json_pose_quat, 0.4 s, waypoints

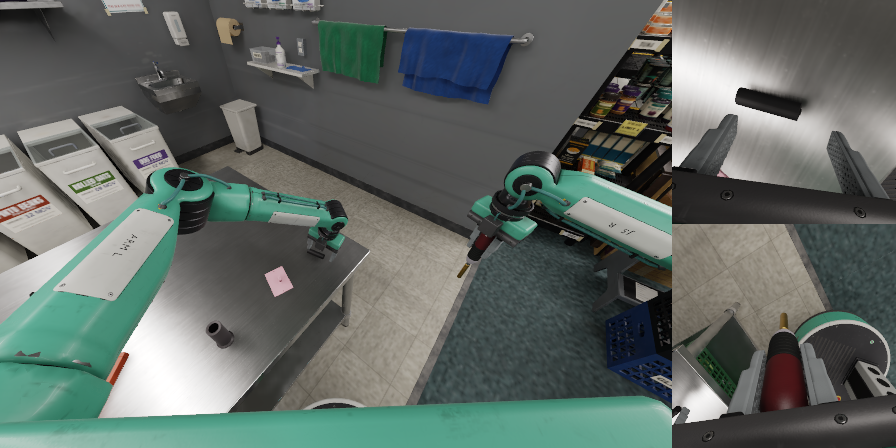R 477 -368 268, -1 1 -100, -87 -50 0, 30. L 644 34 52, 11 22 -97, -46 -85 -25, 82. Base. Camera 137 -5 713, 70 -2 -72, -3 -100 0
{"right": {"position": [0.477, -0.368, 0.268], "rotation": [0.003, -0.866, 0.500, 0.005], "gripper": 0.030}, "left": {"position": [0.644, 0.034, 0.052], "rotation": [0.122, -0.962, 0.242, -0.029], "gripper": 0.082}, "base": [0.000, 0.000, 0.000]}

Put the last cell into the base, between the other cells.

{"right": {"position": [0.477, -0.369, 0.268], "rotation": [0.002, -0.866, 0.500, 0.001], "gripper": 0.010}, "left": {"position": [0.665, 0.054, 0.045], "rotation": [0.011, -0.969, 0.247, -0.003]}, "base": [0.000, 0.000, -0.001]}
